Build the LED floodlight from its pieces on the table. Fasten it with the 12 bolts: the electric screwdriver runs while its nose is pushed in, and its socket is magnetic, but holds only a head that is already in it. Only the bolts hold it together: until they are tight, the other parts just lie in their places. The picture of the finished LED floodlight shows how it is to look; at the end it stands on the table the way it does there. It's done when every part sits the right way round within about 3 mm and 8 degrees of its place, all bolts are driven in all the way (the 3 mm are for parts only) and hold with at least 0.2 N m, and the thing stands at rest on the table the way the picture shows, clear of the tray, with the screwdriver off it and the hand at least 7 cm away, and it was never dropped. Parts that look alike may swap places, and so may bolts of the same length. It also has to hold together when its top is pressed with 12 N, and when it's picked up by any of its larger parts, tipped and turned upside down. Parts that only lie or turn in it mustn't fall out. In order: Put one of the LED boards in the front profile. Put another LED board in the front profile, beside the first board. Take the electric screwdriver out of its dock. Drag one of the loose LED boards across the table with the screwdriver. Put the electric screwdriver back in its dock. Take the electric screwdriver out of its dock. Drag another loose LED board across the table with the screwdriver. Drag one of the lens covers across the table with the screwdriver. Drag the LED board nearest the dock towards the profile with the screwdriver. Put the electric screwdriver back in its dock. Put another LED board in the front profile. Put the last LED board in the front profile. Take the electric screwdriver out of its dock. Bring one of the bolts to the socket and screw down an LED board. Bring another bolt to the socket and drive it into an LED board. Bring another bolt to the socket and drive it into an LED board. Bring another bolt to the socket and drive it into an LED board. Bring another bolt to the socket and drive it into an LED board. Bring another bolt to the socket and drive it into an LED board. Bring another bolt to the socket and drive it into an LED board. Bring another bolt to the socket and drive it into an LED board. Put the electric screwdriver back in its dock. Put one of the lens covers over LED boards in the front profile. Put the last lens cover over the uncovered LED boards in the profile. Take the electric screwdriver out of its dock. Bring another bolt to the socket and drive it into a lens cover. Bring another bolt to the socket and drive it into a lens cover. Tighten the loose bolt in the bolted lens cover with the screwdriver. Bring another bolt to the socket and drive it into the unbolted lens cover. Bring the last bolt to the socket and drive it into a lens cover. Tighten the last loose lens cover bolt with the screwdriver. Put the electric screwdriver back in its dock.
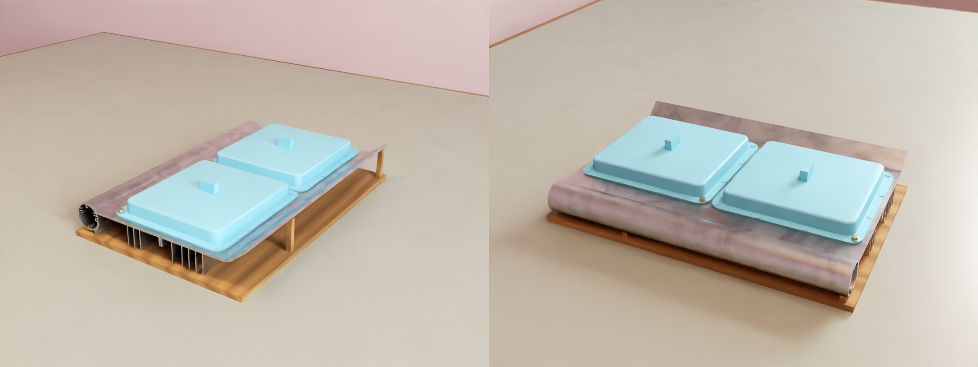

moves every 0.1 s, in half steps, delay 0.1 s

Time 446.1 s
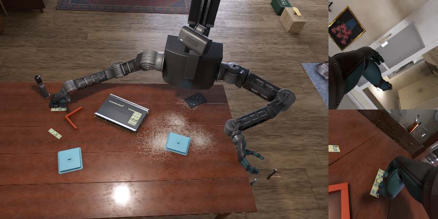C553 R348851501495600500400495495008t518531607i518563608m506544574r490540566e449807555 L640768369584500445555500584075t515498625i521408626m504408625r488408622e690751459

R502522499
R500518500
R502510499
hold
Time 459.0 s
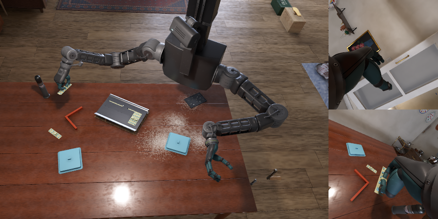C553 R376796493498600496464496407000t518537606i519556607m506545563r490543556e442794565 L593761354565500424576500565075t515498625i521408626m504408625r488408622e666744427

R560514434499424498500e469458501
R558514444499426498500e466448500
R557516453499428498500e466448496
R552514461499432498500e468450488
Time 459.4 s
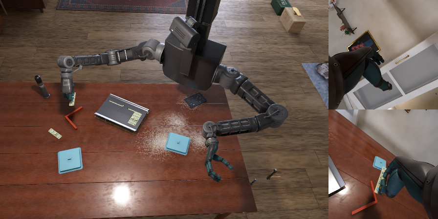C553 R389800479500600496520496402000t518537606i519555607m506545563r490543556e435784565 L593761355565500424576500565075t515498625i521408626m504408625r488408622e666744427

R546514471499438498500e472456481
R539512476499444498500e476462477
R538514482499446498500e481468474
R535514485500448500500e482472471
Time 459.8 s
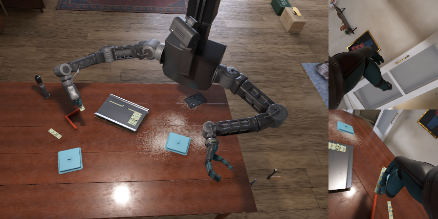C553 R399803473503600496562495421000t518537606i519555607m506545563r490543556e430776560 L593761355565500424576500565075t515498625i521408626m504408625r488408622e666744427

R533514489500450500500e484476470
R532514492502450499500e487482468
R533514494502450499500e489482467
R532516496500448500500e489484467
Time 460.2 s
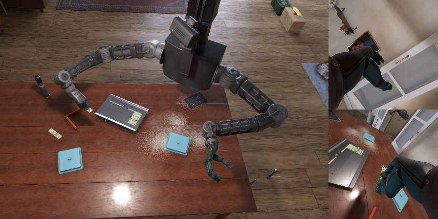C553 R405805471504600498584496446000t518537606i519555607m506545563r490543556e428772555 L593761355565500424576500565075t515498625i521408626m504408625r488408622e666744427

R532518501500446500500e492484468
R531518503500444500500e493484470
R531520506500444500500e493482474
R531522511502446499500e493482479
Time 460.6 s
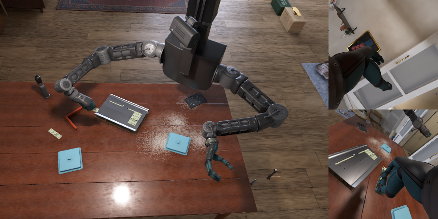C553 R413809471504600500599496489000t518537606i519555607m506545563r490543556e426768547 L593761354565500424576500565075t515498625i521408626m504408625r488408622e666744427

R529520516502448499500e493480483
R528520519500450500500e494480489
R528522521500450500500e494478494
R525522525500452500500e495478496
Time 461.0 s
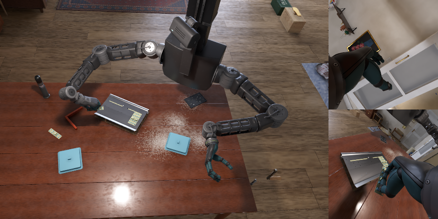C553 R419814474504600501596496528000t518537606i519555607m506545563r490543556e424763545 L593761355565500424576500565075t515498625i521408626m504408625r488408622e666744427

R524520528502456499500e496480500
R522520529502460499500e496478505
R522520532500462500500e496480509
R522518532500464500500e497478511
